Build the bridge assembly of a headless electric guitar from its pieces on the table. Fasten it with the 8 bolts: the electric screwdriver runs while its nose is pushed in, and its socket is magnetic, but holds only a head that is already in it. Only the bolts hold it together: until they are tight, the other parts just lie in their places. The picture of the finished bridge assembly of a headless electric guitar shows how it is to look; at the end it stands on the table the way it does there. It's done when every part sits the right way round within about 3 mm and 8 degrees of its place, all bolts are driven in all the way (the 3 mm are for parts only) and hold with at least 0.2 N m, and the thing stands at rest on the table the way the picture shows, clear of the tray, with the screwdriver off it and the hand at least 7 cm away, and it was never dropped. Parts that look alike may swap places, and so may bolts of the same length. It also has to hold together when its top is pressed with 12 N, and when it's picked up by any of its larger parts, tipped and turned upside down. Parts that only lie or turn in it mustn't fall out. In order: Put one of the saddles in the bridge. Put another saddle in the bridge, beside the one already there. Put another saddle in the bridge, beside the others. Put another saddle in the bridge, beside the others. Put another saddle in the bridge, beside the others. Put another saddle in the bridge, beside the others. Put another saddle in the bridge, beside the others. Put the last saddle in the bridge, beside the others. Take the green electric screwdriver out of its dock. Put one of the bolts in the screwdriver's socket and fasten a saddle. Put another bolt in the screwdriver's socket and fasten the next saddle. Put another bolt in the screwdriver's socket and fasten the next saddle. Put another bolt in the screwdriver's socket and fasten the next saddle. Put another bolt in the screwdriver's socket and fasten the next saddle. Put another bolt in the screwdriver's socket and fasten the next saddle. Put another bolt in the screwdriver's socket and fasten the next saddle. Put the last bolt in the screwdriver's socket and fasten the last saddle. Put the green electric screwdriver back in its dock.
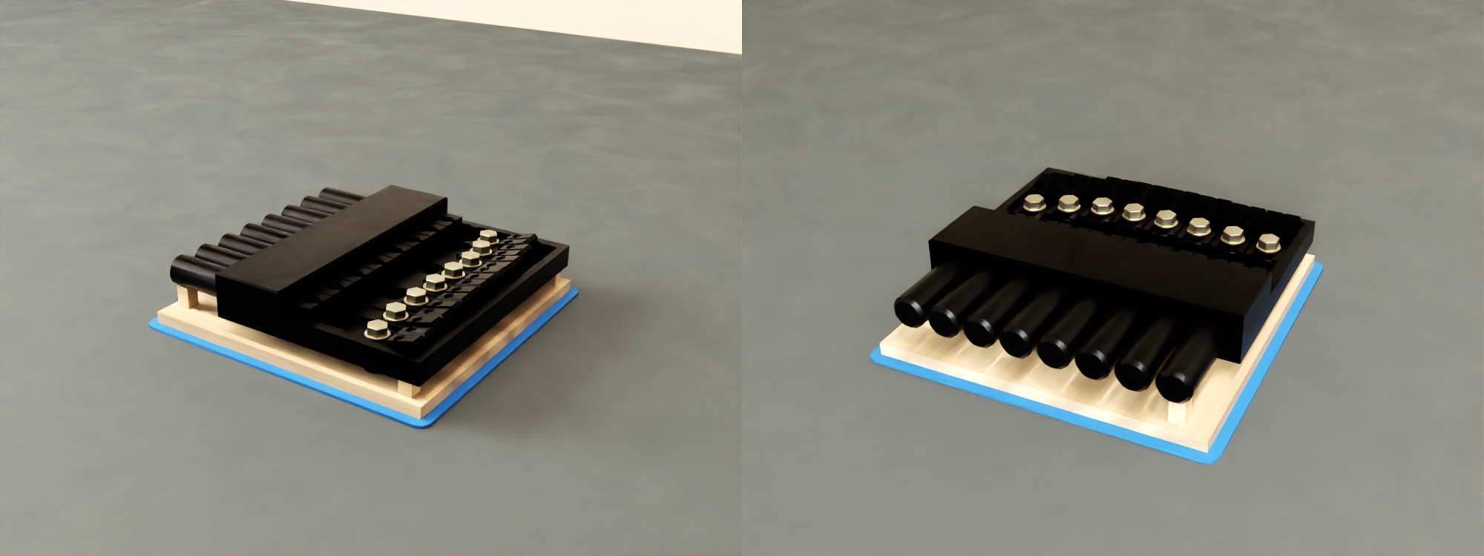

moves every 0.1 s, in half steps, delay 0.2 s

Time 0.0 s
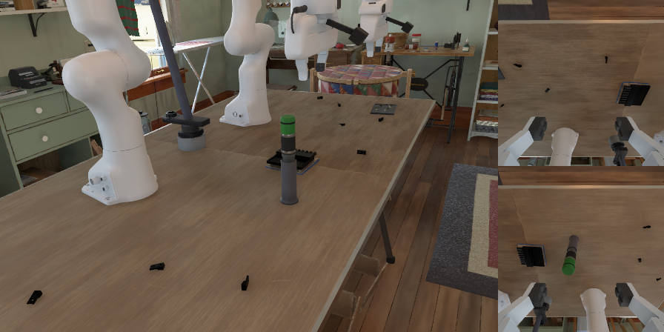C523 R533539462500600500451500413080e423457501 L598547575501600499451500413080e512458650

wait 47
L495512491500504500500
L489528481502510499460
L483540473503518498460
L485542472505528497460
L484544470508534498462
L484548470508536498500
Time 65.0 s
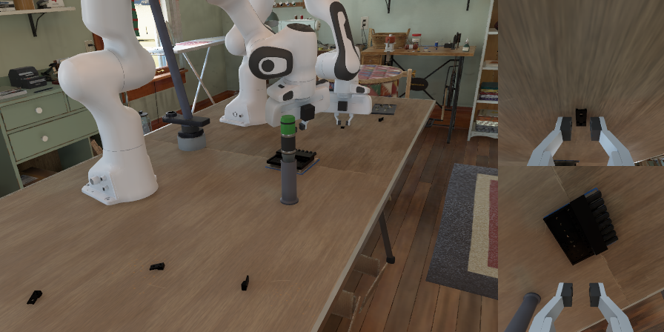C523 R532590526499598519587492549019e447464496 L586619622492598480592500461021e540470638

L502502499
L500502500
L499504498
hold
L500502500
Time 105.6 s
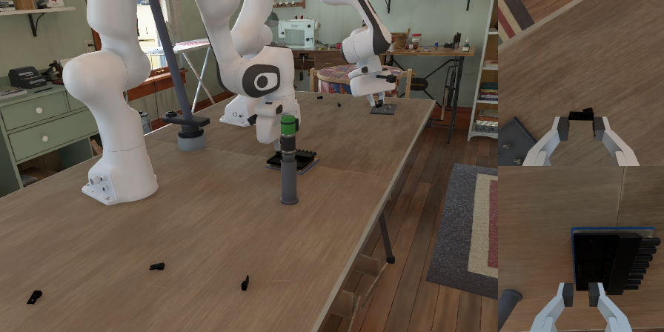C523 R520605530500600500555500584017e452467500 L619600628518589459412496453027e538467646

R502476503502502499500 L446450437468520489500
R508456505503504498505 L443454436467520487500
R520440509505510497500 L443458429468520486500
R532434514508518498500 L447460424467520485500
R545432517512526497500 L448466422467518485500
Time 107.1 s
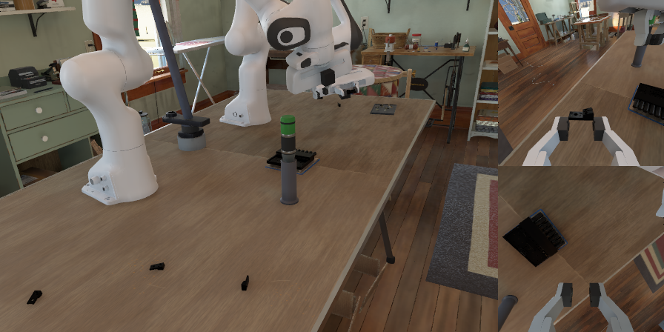C523 R555568544513594530592477531019e449465500 L579576570511518402402519493027e524461646

R573494540520526502500 L497510464487502494500
R561514543514518501500 L500506481
R547532535510512501500
R529542532
R517542520 L500502500
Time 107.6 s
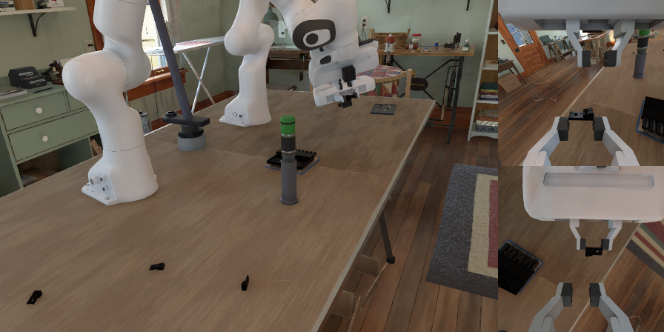C523 R572568554517590540597478508019e463475498 L578577562509508401403523493027e530465641

R507526512501500497500
hold
hold
hold
hold
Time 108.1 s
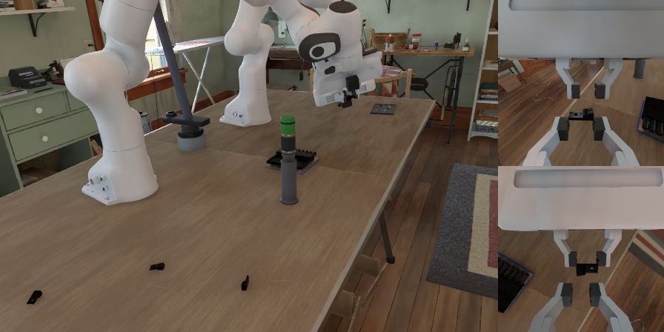C523 R575574557518589541597477507019e467478498 L578578562509508401403523493027e530465640

L500500500
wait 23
R501502502
R501508506
R502512508502500499500
R502512508
R503508505
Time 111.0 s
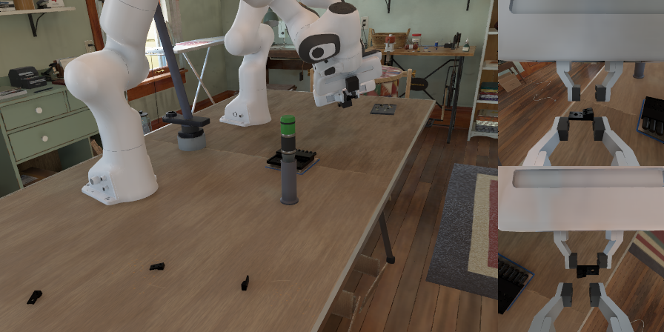C523 R575576558519589542597476507019e468479498 L578578562509508401403523493027e530465640

R502506503
R501504502
hold
hold
R500502500
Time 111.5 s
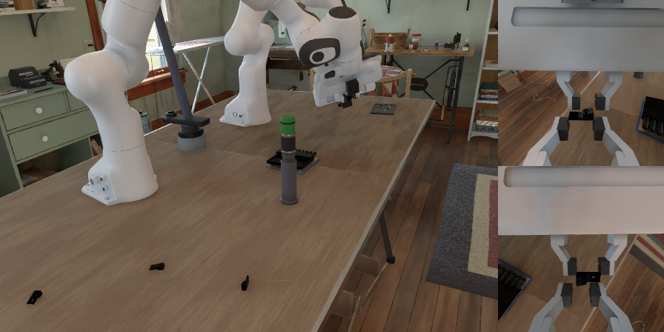C523 R575577559519589542597476507019e469480498 L578578562509508401403523493027e530465640

hold
R501504502
hold
hold
R500500500
R500500500500500500489
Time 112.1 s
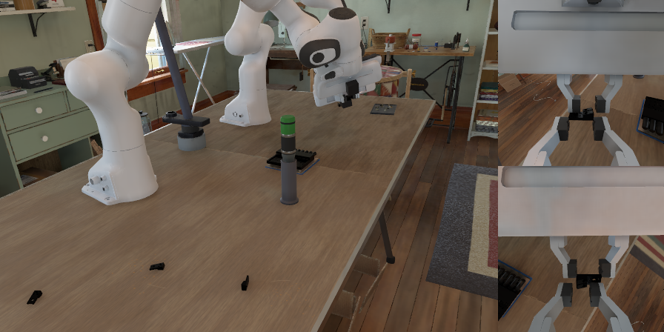C523 R576578559519589542597476507019e470481498 L578578562509508401403523493027e530465640

hold
hold
hold
hold
R498500501500500500496
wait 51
L500500500500500500515
L500500500500500500509
hold
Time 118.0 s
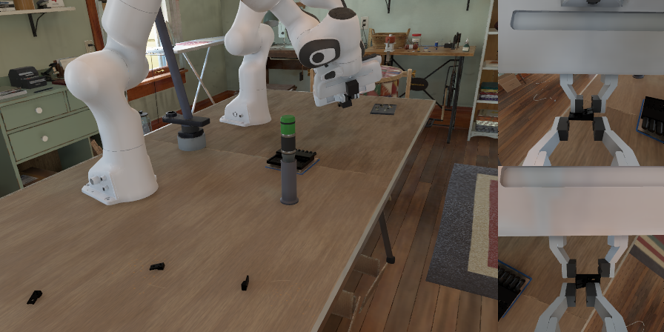C523 R576578559519589542597476506011e470481498 L578578562509508401403523493027e530465640

hold
L500500500
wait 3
R501496497 L500500504
R498484492 L497498523
R490472483497498499500 L499496545
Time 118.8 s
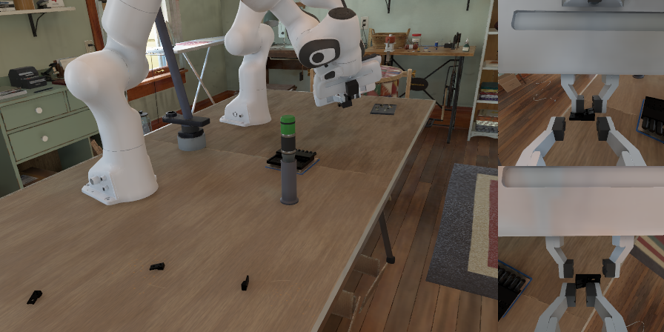C523 R575578559519589542597476507011e470480498 L578578562509508401403523493036e530465641

R471466468495494499500 L507498566
R455472457492488498500 L515502575
R444488450486480497500 L518506569
R436508452480472498500 L518508552
R434524453478470499500 L510506529
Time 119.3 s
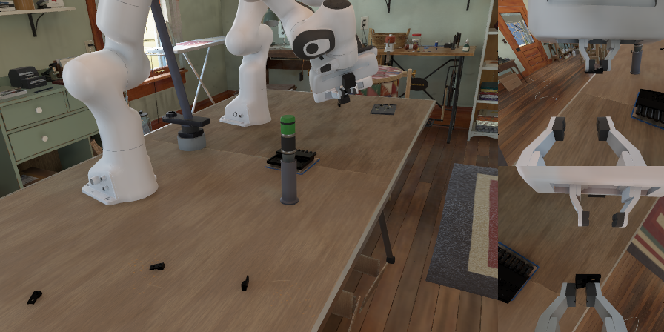C523 R567571550518591537595474517011e460472497 L580578578509508401403523493036e530463647

R435534455478468499500
R436544457478468499500
R437550458478468502500
R437554458479468503500
R438554460480466502500
